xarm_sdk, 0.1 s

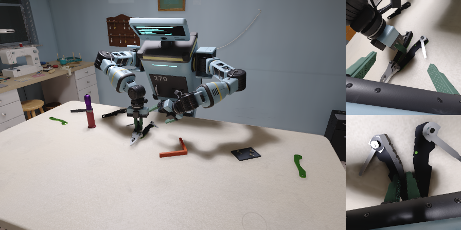R 516 -22 22, 0 0 -100, -19 98 0, 14. L 528 109 120, -20 -83 -53, -50 55 -67, 110. Base. Camera 1523 535 601, -86 -30 -40, -33 94 0
right.set_servo_cartesian([516.4, -22.3, 21.6, -179.8, 0.1, -169.2])
right.set_gripper_position(112)
left.set_servo_cartesian([528.0, 109.2, 119.9, -128.1, -31.4, -171.7])
left.set_gripper_position(850)
base.move(0.0, 0.0, 0.0)

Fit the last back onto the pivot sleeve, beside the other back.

right.set_servo_cartesian([516.4, -22.3, 26.6, -179.8, 0.1, -169.2])
right.set_gripper_position(173)
base.move(0.0, -0.3, 0.0)
